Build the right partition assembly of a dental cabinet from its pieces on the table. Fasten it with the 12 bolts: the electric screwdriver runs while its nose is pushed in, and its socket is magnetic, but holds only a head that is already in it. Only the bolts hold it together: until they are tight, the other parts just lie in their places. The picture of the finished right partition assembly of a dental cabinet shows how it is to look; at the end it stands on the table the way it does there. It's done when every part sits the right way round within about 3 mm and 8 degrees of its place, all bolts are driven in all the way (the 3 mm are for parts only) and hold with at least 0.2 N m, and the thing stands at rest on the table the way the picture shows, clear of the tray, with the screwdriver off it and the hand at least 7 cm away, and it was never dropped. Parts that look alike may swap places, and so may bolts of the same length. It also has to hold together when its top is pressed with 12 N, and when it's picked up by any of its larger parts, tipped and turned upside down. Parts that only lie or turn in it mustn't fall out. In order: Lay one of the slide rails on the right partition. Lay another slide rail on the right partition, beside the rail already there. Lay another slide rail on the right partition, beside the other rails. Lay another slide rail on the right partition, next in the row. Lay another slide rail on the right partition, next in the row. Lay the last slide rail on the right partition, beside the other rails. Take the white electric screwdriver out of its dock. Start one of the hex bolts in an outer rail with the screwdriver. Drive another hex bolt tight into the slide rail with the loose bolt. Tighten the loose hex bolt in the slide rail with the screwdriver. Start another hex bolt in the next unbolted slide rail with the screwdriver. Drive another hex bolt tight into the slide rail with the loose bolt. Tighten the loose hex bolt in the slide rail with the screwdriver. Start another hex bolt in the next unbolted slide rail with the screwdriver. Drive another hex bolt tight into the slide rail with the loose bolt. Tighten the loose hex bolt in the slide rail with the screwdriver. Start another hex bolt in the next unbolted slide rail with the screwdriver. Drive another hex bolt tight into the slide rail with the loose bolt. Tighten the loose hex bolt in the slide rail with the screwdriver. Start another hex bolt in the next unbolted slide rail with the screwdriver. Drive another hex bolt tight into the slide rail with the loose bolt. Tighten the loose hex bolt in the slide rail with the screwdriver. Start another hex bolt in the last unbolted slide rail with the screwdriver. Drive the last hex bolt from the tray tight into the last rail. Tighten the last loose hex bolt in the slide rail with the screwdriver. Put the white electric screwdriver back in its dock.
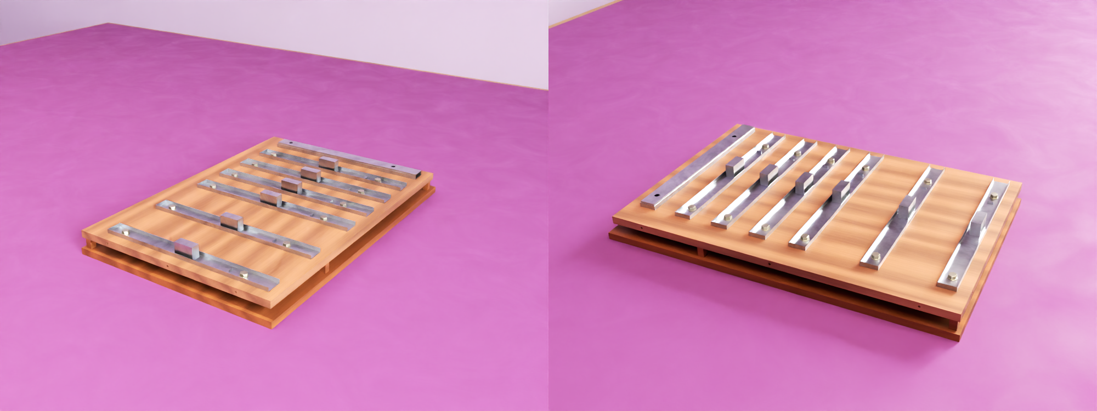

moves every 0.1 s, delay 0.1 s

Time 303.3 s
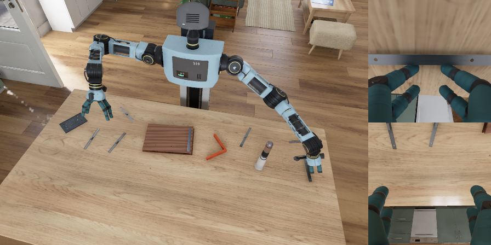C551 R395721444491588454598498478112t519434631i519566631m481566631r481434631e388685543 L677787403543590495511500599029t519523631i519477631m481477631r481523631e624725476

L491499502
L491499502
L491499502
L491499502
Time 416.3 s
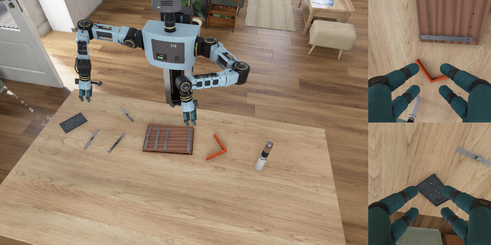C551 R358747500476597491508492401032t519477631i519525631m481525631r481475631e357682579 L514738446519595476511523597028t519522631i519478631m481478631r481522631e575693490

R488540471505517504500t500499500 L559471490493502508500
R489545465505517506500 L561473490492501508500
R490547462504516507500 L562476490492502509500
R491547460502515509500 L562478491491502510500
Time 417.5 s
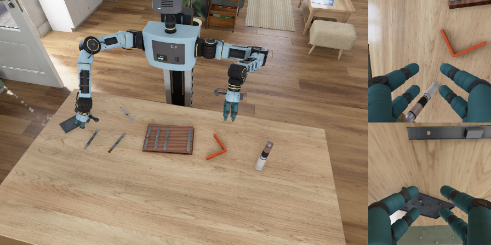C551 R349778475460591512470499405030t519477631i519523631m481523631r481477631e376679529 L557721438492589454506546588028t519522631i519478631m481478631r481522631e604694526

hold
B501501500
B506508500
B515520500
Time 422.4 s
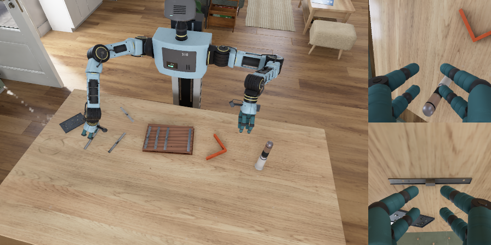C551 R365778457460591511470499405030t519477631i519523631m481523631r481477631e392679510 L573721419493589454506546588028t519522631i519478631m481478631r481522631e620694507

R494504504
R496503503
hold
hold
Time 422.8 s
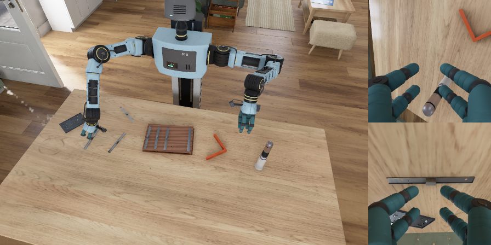C551 R364779457460591511470499405030t519477631i519523631m481523631r481477631e393679510 L573721419493589454506546588028t519522631i519478631m481478631r481522631e620694507

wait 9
R499500502
R497501503
hold
hold
hold
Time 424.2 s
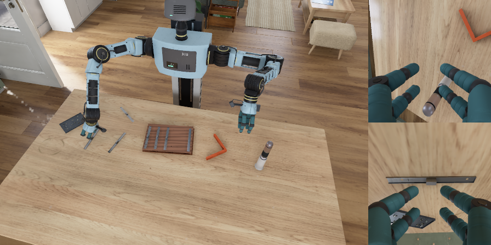C551 R363779458460591511470499405030t519477631i519523631m481523631r481477631e393679510 L573721419493589454506546588028t519522631i519478631m481478631r481522631e620694507

R500500501499500500500
hold
hold
hold
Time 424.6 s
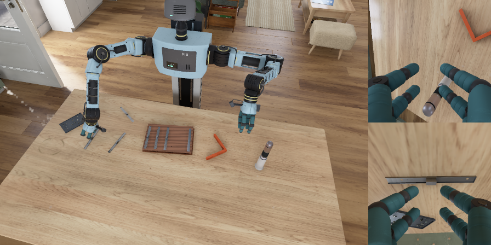C551 R363780458460591511470498405030t519477631i519523631m481523631r481477631e392679510 L573721419493589454506546588028t519522631i519478631m481478631r481522631e620694507

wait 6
R499500502e503500497
hold
R499500501
hold
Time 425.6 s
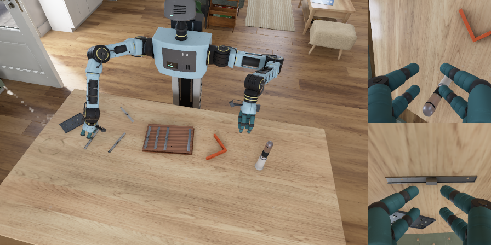C551 R363780458460591510470498405030t519477631i519523631m481523631r481477631e393679510 L573721419493589454506546588028t519522631i519478631m481478631r481522631e620694507

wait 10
R499500502
hold
R499501502
hold
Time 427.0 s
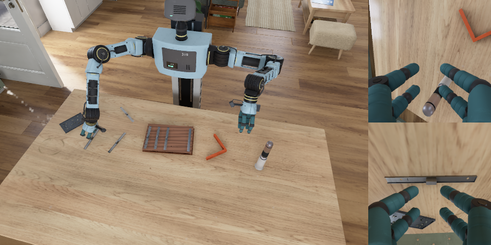C551 R363780458460591510470498405030t519477631i519523631m481523631r481477631e393679510 L573721419493589454506546588028t519522631i519478631m481478631r481522631e620694507

hold
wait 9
R500499501
R500495502
R500490502
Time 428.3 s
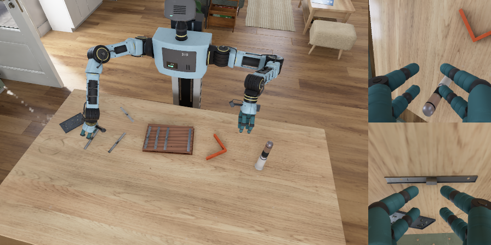C551 R363780458460591510470498405030t519477631i519523631m481523631r481477631e393679510 L573721419493589454506546588028t519522631i519478631m481478631r481522631e620694507

R500482502e493494510
R499475501e489494515
R500467501
R500460500e491487517
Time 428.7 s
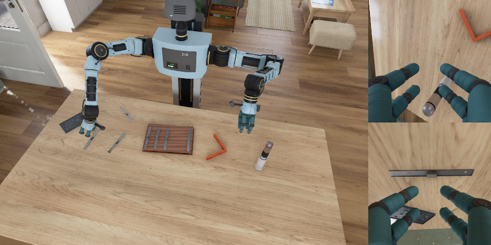C551 R363774458460591510470498405030t519477631i519523631m481523631r481477631e391677513 L573721419493589454506546588028t519522631i519478631m481478631r481522631e620694507

R500461500
R500466500
R499478501e496495508
hold
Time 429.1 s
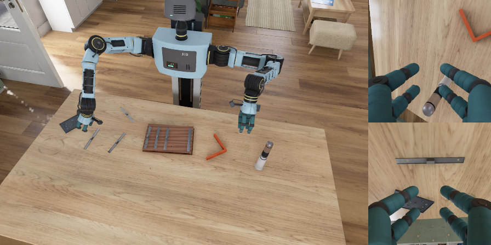C551 R362762458460591510470498405030t519477631i519523631m481523631r481477631e388672518 L573721419493589454506546588028t519522631i519478631m481478631r481522631e620694507

hold
hold
R500499501
hold
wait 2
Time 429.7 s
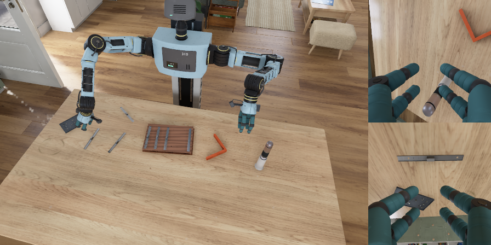C551 R362760458460591510470498405030t519477631i519523631m481523631r481477631e388672519 L573721419493589454506546588028t519522631i519478631m481478631r481522631e620693507

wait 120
R500492503
R500480505
R501465509
R501451512
R502443516
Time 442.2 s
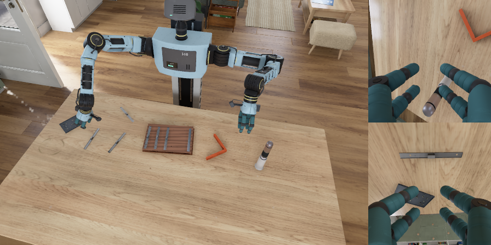C551 R362755459460591510470498405030t519477631i519523631m481523631r481477631e387669522 L573721419493589454506546588028t519522631i519478631m481478631r481522631e620693507

R502439519
R502439523
R503440527
R503442533
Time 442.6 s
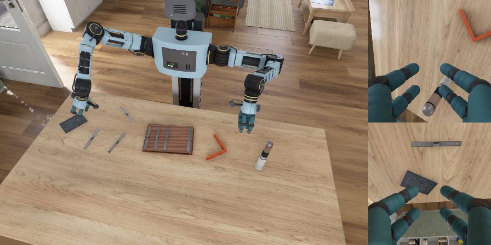C551 R363735465460591509470497405030t519477631i519523631m481523631r481477631e386662533 L573721419493589454506546588028t519522631i519478631m481478631r481522631e620693507

R504445538
R504451545
R504459551e497499549
R504472556
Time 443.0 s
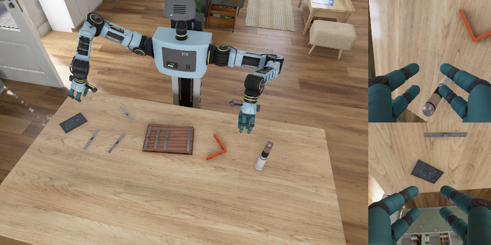C551 R364717476460591509471497404030t519477631i519523631m481523631r481477631e384658548 L573721419492589454506546588028t519522631i519478631m481478631r481522631e620693507

R505485558
R505499555e495516548
R505510550e501510543
R505520545503501499500
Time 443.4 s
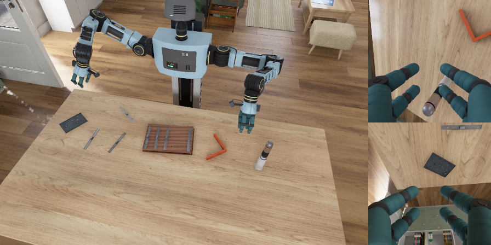C551 R366710494460591509471496404030t519477631i519523631m481523631r481477631e382662566 L573721419492589454506546588028t519522631i519478631m481478631r481522631e620694507

R505527541
R505534537
R504541535
R503548533
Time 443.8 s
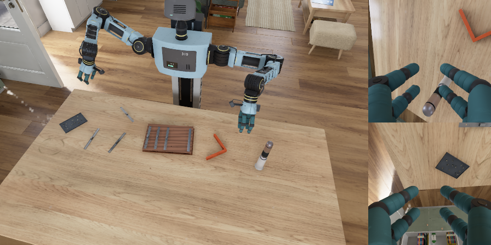C551 R367718508460591510470498405030t519477631i519523631m481523631r481477631e384664579 L573721419492589454506546588028t519522631i519478631m481478631r481522631e620694507

R504555530
R503558526
R503560522
R502554518
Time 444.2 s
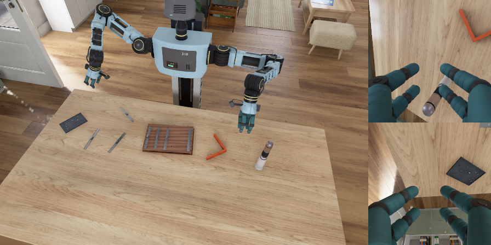C551 R368736518460591511470499405030t519477631i519523631m481523631r481477631e387664585 L573721419493589454506546588028t519522631i519478631m481478631r481522631e620694507

R503545514
R502530509
R502516505
hold
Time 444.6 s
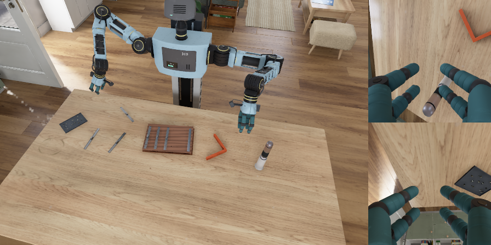C551 R368752522461591512470499405030t519477631i519523631m481523631r481477631e385665583 L573721419493589454506546588028t519522631i519478631m481478631r481522631e620694507

hold
hold
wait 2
B501501500
B508505500
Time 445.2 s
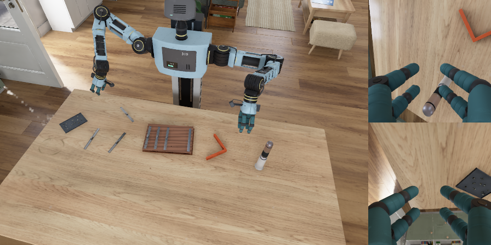C551 R369753523461591512470499405030t519477631i519523631m481523631r481477631e385665583 L573721419493589454506546588028t519522631i519478631m481478631r481522631e620694507

B520513500
B531520500
B534522500
B528519500
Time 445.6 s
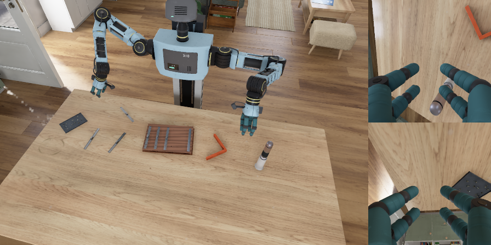C551 R371753515461591511470499405030t519477631i519523631m481523631r481477631e388665574 L576720412493588454506547588028t519522631i519478631m481478631r481522631e624694498

B515510500
hold
hold
hold
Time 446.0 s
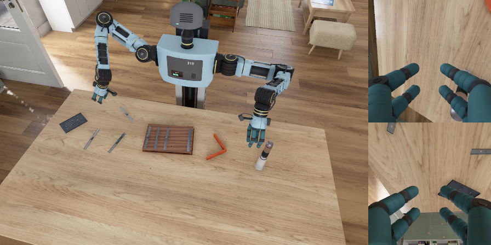C551 R376753504461591512470499405030t519477631i519523631m481523631r481477631e392665566 L580722401492589455506546589028t519522631i519478631m481478631r481522631e627694490

hold
hold
hold
hold
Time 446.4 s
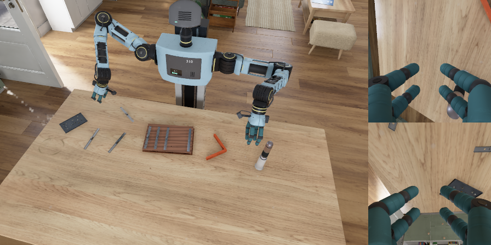C551 R375753505461591512470499405030t519477631i519523631m481523631r481477631e391665566 L579721402493589454506546589028t519522631i519478631m481478631r481522631e627694490

hold
hold
hold
hold
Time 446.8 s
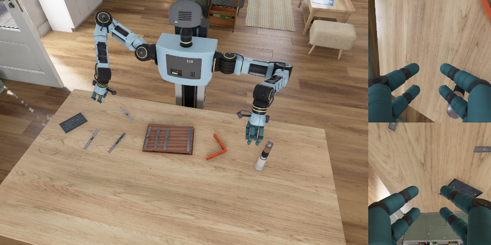C551 R375753506461591511470499405030t519477631i519523631m481523631r481477631e391665566 L579721402493588454506546588028t519522631i519478631m481478631r481522631e627694490

hold
hold
hold
R499503494
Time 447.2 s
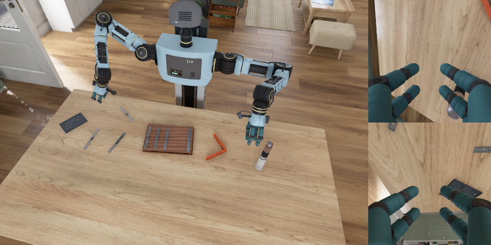C551 R375753505461591512470499405030t519477631i519523631m481523631r481477631e391665566 L579721402493589454506546588028t519522631i519478631m481478631r481522631e627694490

R496507483
R493512469
R490517457
R489520447
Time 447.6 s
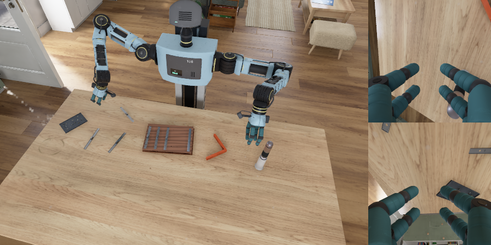C551 R374755501461591512470499405030t519477631i519523631m481523631r481477631e388670562 L579721402493589454506546588028t519522631i519478631m481478631r481522631e627694490

R489522443
R489522442499500501500
R489522443
R489522444
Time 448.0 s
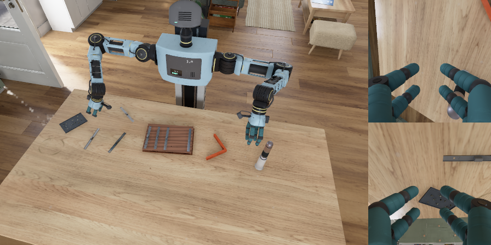C551 R370762482461591512470500405030t519477631i519523631m481523631r481477631e379693549 L579721402493589454506546588028t519522631i519478631m481478631r481522631e627694490

R489521445
R491519451
R493515460
R496510473
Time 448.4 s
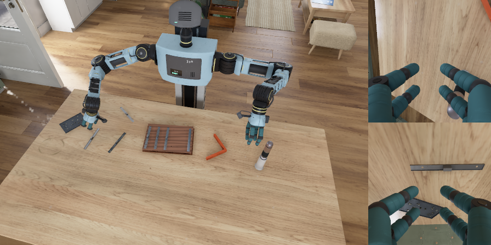C551 R366769464462592512469500405030t519477631i519523631m481523631r481477631e382717534 L579721402493589454506546588028t519522631i519478631m481478631r481522631e627694490

R498505486
hold
hold
hold
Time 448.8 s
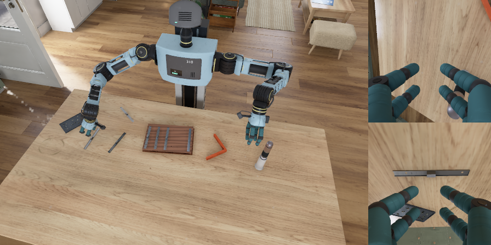C551 R365772457461591512469499405030t519477631i519523631m481523631r481477631e384721527 L579721402493589454506546588028t519522631i519478631m481478631r481522631e627694490

hold
hold
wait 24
R498504501
R493514503
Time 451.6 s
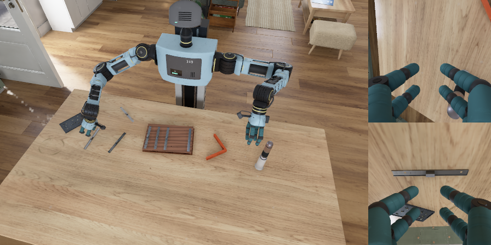C551 R365772457460591511470499405030t519477631i519523631m481523631r481477631e384721527 L579721402493589454506546588028t519522631i519478631m481478631r481522631e627694490

R489525504e501502501
R487532504
R488531504
R493526503
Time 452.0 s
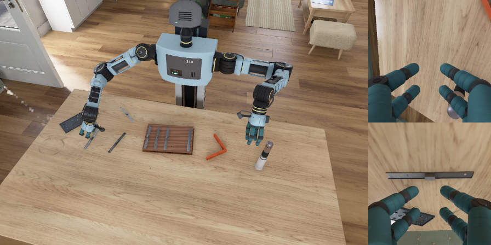C551 R362779457461591512470499405030t519477631i519523631m481523631r481477631e384722528 L579721402493589454506546588028t519522631i519478631m481478631r481522631e627693490

R497518502
R499512501
R500507501
R501504501
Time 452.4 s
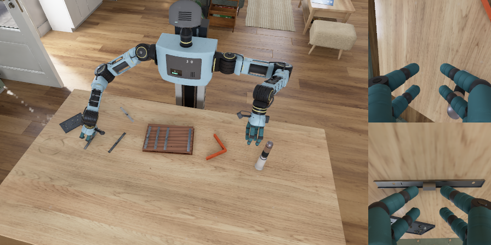C551 R360786458461591512470499405030t519477631i519523631m481523631r481477631e385724527 L579721402493589454506546588028t519522631i519478631m481478631r481522631e627693490

hold
hold
hold
hold
Ri500501500
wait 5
Rt500505500i500495500m500494500r500506500
hold
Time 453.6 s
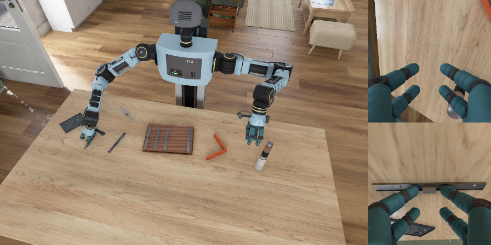C551 R360787458460591511470499405030t519477631i519523631m481523631r481477631e386724527 L579721402493589454506546588028t519522631i519478631m481478631r481522631e627693490

Rt500505500
Rt500505500i500495500m500494500r500506500
Rt500505500i500495500m500494500r500506500
Rt500505500i500495500m500494500
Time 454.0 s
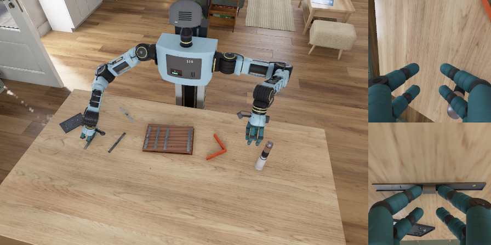C551 R360787458460591511470499405020t519482631i519519631m481517631r481483631e386724527 L579721402493589454506546588028t519522631i519478631m481478631r481522631e627693490

Rt500500499i500495500m500494500r500506500
Rt500499500i500499500m500494500r500506500
Rm500494500r500506500
Rm500494500r500506500
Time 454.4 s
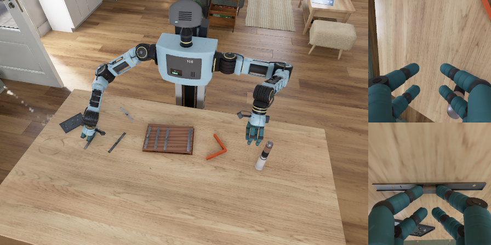C551 R360787458460591511470499405016t518483631i519515631m481510631r481490631e386724527 L579721402493589454506546588028t519522631i519478631m481478631r481522631e627693490

Rt500503499i500495499m500497498r500503498
Rt500506498i500490497m500493496r500507496
Rt500507497i500489496m500492495r500508495
Rt500507498i500489496m500491496r500509496
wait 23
R499497501
R499492502
